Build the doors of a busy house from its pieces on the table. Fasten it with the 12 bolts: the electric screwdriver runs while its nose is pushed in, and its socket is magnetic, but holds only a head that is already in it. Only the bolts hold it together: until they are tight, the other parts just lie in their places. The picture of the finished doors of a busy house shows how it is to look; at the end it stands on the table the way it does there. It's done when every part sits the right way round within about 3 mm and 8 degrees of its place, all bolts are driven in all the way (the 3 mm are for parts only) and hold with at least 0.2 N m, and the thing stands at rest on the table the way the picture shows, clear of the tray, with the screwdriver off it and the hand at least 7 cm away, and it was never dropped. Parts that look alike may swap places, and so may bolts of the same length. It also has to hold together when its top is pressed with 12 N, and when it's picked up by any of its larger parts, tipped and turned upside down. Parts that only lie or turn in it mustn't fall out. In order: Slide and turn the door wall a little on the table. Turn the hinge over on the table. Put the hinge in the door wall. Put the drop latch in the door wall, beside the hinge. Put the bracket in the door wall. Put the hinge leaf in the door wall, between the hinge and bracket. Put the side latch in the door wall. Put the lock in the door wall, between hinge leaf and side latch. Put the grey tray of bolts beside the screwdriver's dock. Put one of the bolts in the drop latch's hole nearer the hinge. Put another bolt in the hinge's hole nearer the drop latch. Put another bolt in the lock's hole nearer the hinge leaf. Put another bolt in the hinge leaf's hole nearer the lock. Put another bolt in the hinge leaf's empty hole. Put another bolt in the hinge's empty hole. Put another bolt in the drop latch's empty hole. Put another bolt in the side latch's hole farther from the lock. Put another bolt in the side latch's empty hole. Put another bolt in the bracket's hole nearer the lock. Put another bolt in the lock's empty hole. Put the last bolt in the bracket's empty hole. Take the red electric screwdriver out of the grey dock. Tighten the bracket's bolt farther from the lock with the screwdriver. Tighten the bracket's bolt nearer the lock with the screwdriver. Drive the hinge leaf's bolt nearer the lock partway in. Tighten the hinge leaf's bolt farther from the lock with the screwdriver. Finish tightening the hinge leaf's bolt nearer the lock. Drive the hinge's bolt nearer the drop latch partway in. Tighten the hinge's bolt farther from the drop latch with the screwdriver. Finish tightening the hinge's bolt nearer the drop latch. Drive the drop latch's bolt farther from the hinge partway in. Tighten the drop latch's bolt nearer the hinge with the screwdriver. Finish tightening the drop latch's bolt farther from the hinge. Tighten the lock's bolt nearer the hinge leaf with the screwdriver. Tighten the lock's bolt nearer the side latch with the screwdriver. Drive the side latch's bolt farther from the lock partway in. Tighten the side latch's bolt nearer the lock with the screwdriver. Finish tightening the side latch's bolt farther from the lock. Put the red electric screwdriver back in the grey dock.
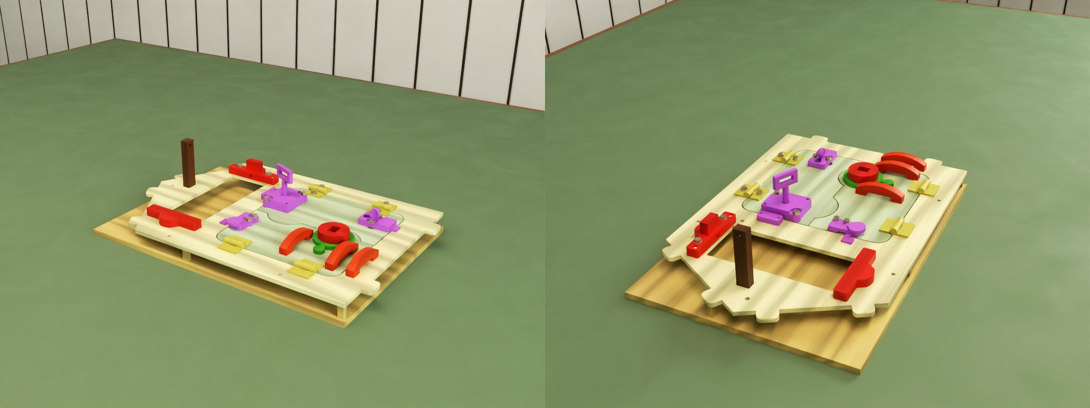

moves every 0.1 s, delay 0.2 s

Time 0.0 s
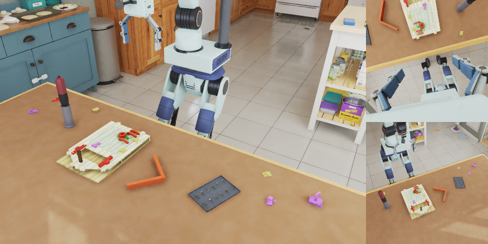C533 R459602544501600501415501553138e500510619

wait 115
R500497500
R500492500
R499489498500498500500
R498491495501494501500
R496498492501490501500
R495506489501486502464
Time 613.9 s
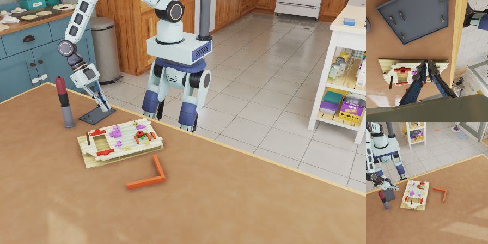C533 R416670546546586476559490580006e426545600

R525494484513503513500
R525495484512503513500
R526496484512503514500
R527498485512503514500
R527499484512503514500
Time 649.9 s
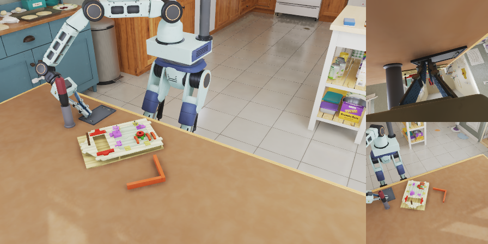C533 R388686561570555454555500583007e399586618

R500481499500500501500
R501473498
R504465496499499503500
R507459494499498506500
R511455489498496510500e519445501
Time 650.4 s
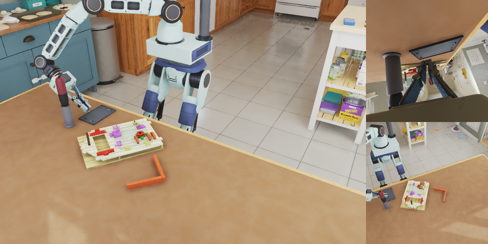C533 R389676560569556454555501583007e400579618

R515457483498495513500
R518462480498495515500
R518469479498495516500
R518475478498494517500
R519479478499493517500
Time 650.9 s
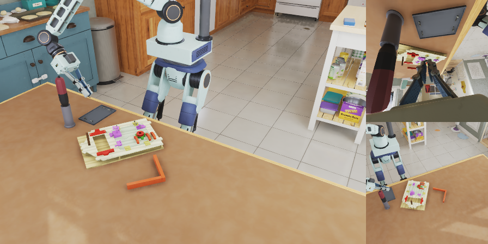C533 R396654552557569455547517587007e411550617

R519483479499493516500
R519486478499493516500
R518489478500494516500
R519492479501493516500
R520494479501493516500
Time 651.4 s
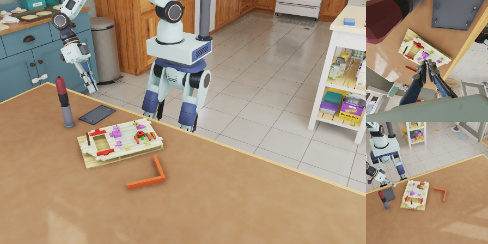C533 R407644540538583460528531591007e430531614

R519495479501493516500
R519497478501492516500
R519499478502492516500
R519501478503492516500
R518503479503492516500
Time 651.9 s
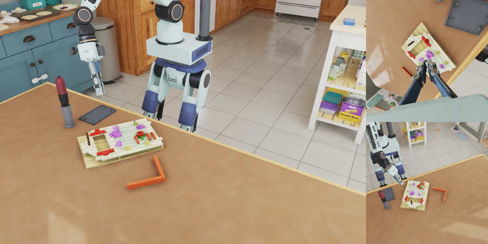C533 R418641529516592465504535594007e446523609

R517505480503493516500
R518508480503493516500
R519512479504492516500
R519516478505492516500
R518521478505492515500
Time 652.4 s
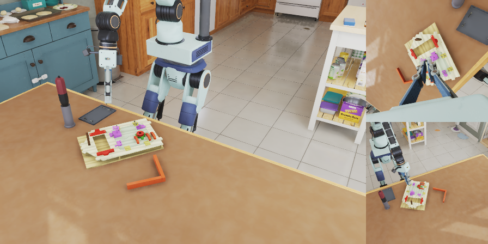C533 R429645516490595472478525594007e467523596

R519526479505492515500
R517531480505493514500
R517536482505494513500
R511535488504496509500
R506531494502498505500
